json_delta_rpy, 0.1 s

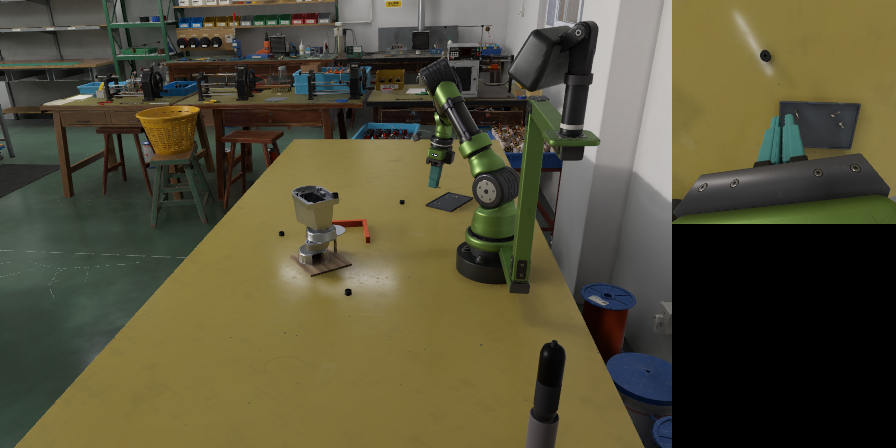R 139 -420 81, 14 -3 -99, -33 -94 -2, 6. Camera 173 1244 648, 16 -91 -39, -99 -16 -4

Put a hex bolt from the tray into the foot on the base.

{"arm": {"position": {"x": 4.7, "y": 11.2, "z": 7.3}, "rotation": {"roll": 1.4, "pitch": 1.6, "yaw": 6.7}, "grip": 0.00}}
